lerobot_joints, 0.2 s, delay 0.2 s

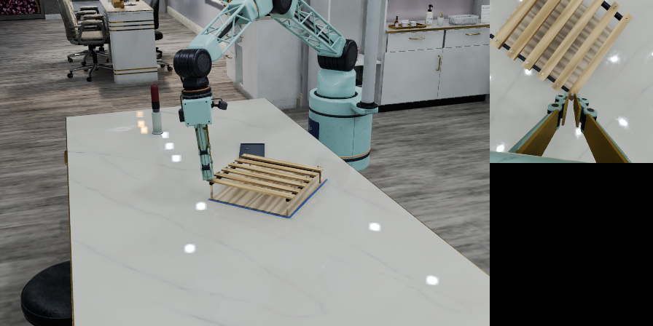R joints -41 58 56 8 66 -127, 782 702 92, -7 10 -99, 28 96 8, 14. Torso joints 7. Base. Camera 1115 2313 786, -25 -89 -38, -96 28 -1
{"j1.pos": -40.6, "j2.pos": 58.3, "j3.pos": 55.8, "j4.pos": 7.9, "j5.pos": 65.6, "j6.pos": -126.5, "grip.pos": 8, "t1.pos": 7.4, "forward.pos": 0.0, "left.pos": 0.0, "turn_left.pos": 0.0}

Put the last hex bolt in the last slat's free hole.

{"j1.pos": -40.6, "j2.pos": 58.1, "j3.pos": 56.1, "j4.pos": 7.9, "j5.pos": 65.5, "j6.pos": -126.5, "grip.pos": 6, "t1.pos": 7.5, "forward.pos": 0.0, "left.pos": 0.0, "turn_left.pos": 0.0}
